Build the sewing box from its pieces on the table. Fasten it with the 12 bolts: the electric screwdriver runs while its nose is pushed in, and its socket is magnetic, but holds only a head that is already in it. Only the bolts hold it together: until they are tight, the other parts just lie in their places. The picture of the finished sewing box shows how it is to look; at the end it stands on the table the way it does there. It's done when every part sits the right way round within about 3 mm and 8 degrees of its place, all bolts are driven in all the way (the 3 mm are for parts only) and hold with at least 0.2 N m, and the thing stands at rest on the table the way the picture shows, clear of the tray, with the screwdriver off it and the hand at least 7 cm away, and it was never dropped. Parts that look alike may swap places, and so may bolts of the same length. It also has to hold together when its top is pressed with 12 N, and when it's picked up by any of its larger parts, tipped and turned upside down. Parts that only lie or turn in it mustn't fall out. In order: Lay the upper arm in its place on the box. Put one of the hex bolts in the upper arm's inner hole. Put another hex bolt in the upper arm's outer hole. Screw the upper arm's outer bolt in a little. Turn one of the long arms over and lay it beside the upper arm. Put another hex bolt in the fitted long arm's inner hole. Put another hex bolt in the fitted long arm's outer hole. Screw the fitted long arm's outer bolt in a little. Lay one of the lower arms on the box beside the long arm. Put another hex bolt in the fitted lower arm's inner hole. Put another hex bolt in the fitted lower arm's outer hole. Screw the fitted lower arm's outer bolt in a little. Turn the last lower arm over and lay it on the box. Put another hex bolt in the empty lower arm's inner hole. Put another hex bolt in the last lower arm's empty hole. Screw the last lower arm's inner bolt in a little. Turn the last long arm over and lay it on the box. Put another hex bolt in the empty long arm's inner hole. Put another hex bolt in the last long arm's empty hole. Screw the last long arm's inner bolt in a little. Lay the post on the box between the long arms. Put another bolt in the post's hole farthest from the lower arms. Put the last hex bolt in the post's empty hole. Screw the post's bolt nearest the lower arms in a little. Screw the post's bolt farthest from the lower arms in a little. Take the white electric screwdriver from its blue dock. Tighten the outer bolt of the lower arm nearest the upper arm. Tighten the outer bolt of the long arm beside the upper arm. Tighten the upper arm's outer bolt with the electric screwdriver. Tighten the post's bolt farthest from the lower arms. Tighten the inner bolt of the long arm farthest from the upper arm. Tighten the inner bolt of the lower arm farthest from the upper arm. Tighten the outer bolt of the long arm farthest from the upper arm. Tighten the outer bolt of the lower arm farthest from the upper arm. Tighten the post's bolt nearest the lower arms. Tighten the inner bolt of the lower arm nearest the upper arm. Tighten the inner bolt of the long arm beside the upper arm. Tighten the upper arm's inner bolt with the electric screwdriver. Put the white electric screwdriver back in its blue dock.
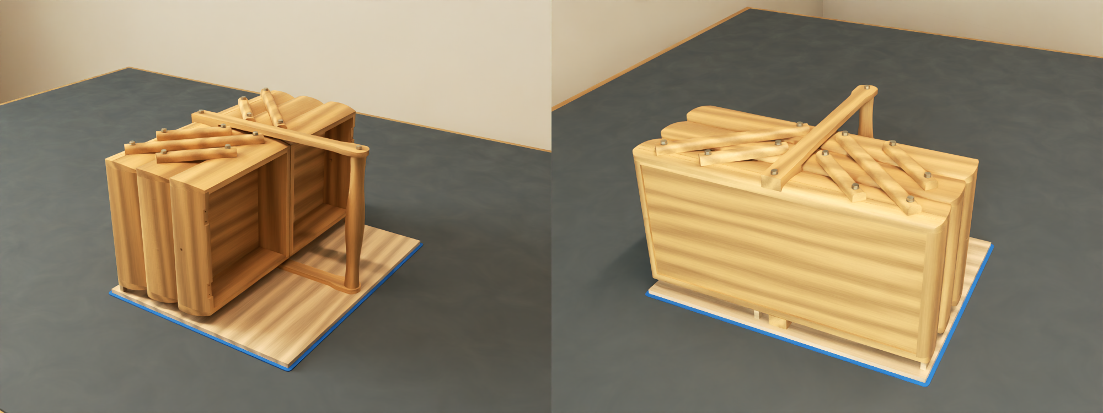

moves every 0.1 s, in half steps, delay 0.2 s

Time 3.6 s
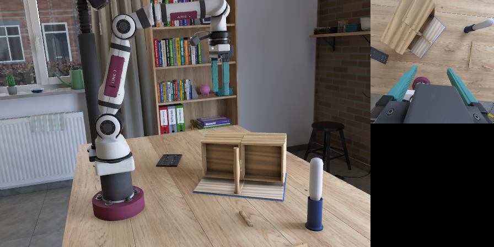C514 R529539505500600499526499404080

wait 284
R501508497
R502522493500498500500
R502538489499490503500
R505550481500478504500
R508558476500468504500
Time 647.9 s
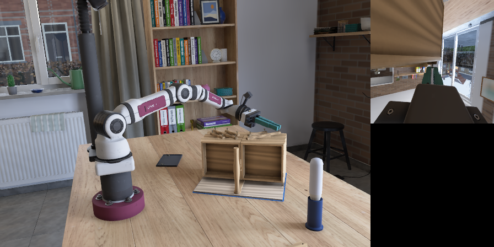C514 R588583550569524432571497571006

hold
R500500500
R498498501
hold
hold
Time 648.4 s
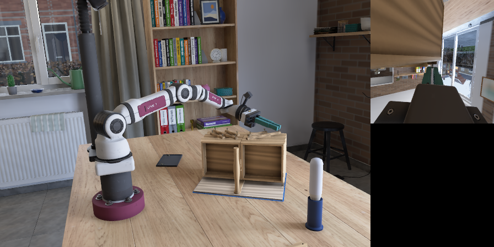C514 R588583550569524432571497571006

hold
R502502499
R500502500
R499502503
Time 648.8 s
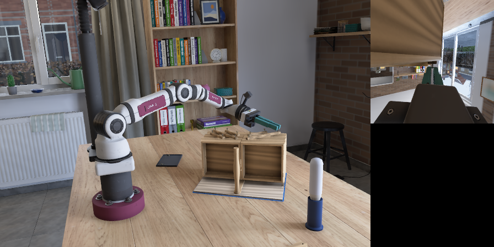C514 R588583550569524432571497571006

hold
R501500502
hold
R501500497
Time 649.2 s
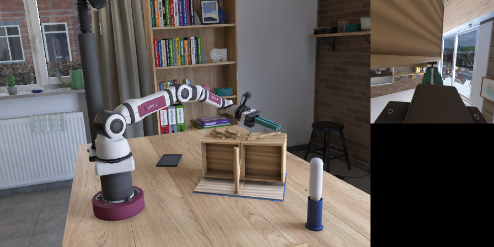C514 R588583550569524432571497571006

hold
R500500500
hold
hold
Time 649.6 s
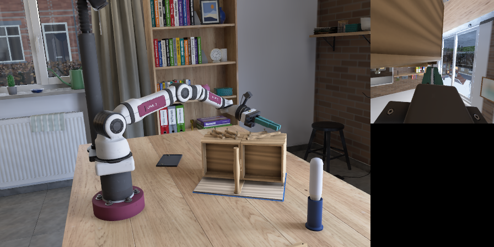C514 R588583550569524432571497571006

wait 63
R500500500500500500514
R500500500500500500506
R500498500
hold
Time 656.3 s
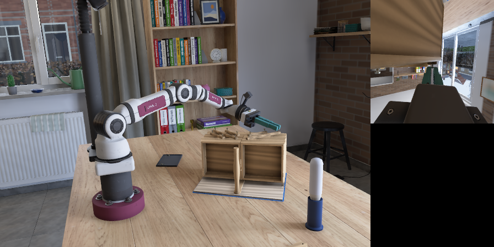C514 R588583550569524432571497571008

R499498498
R499498498
R499496498
R495488498
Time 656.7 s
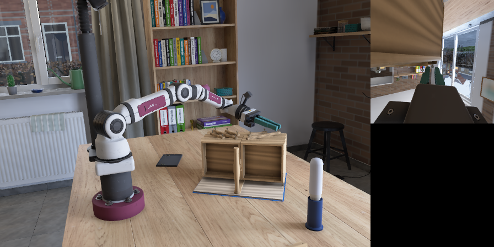C514 R588583550569524432571497571012

R488480496501500502500
R481482495505502513500
R478488494509504524500
R477492490512504530500
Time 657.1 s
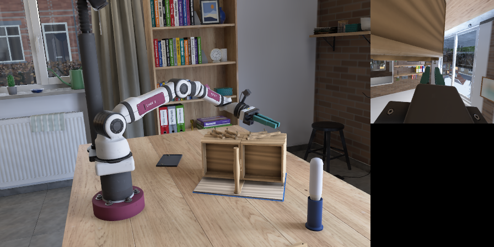C514 R586580549569525432570498571012

R476494488512504532514
R474496489513504534500
R474496489515502533500
R476498488517500532500
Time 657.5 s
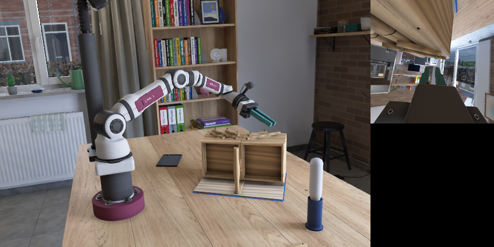C514 R581578547560545433572507569022

R476500488517498532500
R475500491519498531500
R475500491519496531500
R475498491521496531500
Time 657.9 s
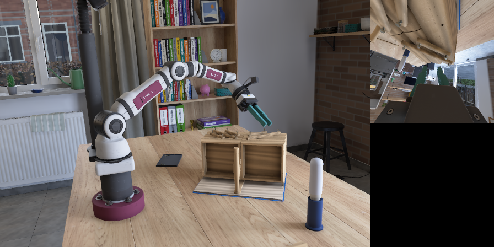C514 R575578545547565440568516571026

R474498489522496530500
R472498489522494528500
R473500491524492527500
R475502491525492527500
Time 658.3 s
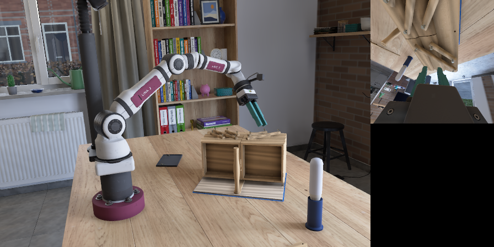C514 R571578543535580451563518575026

R477504490525492525500
R477502490527492524500
R475502491527492524500
R475502491528492521500
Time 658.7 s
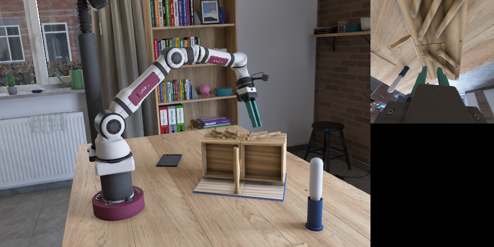C514 R565578541519594471554515583026

R475502491527494520500
R479504491526494516500
R482504492522494513500
R484508491514498509500
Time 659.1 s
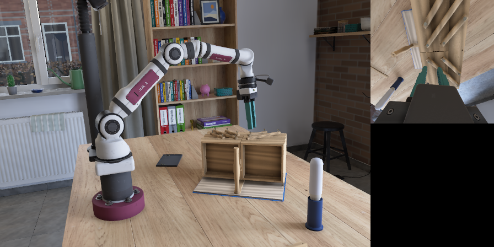C514 R560579539506599491548506588026

R484510493509500505500
R490508497
hold
hold
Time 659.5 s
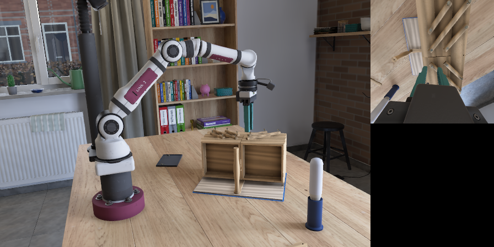C514 R556580537501600501546499589026

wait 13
R500502500500500500489
R502510499500498500500
R503518497
R503518497500498500500
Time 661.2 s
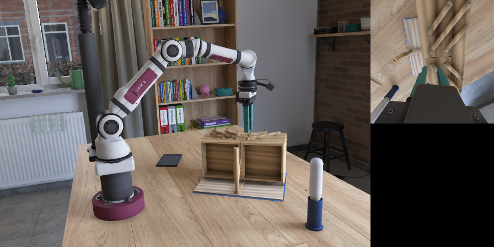C514 R556581538501600501546499589026

R501514497500498500500
R499510498
R499508498
hold
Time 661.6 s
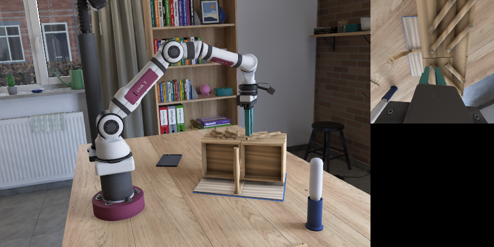C514 R557584537500600501544499590015

hold
R500500500500498500492
hold
R500500500500500500500
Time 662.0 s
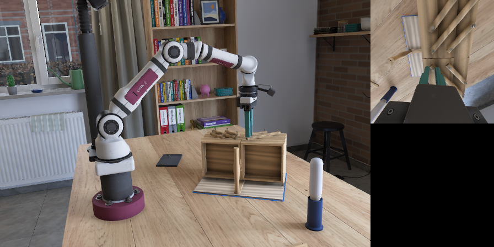C514 R556585537500600501544499590015

hold
R502500499500500500497
R502502499
R500504500
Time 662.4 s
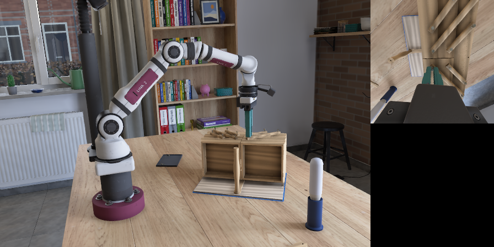C514 R556585537500600501544499590006

R499504503500500500507
R497504503500504500500
R497506503500538500500
R499504503500580500500
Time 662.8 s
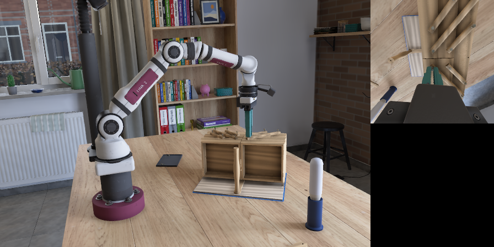C514 R556585537500600501544499590006

R499504503501606502500
R501504502501612502500
R500504500500610500500
R500504500500610500500
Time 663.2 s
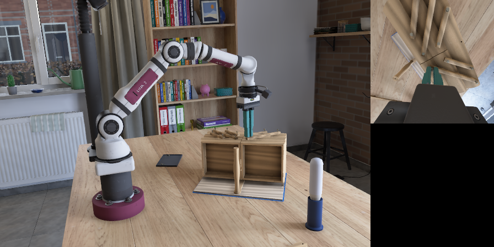C514 R556586538501600500586499551006

R498502501500612500500
R499502503501612502500
R501502502501610502500
R501502502501610502500
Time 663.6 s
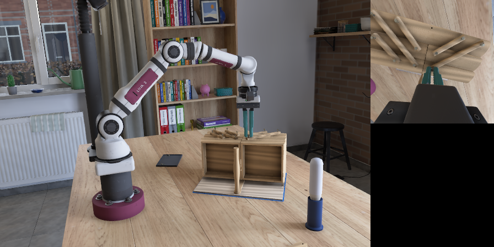C514 R556586538501600499596499472006

R501502502500610500500
R501502502500610500500
R501502502502610499500
R501502502502610499500
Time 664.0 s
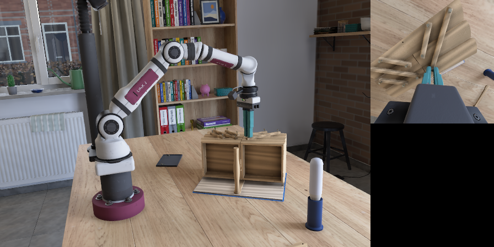C514 R556586538500600499547499412006

R503502501500610500500
R503502501500610500500
R502500499500610500500
R500500500500610500500
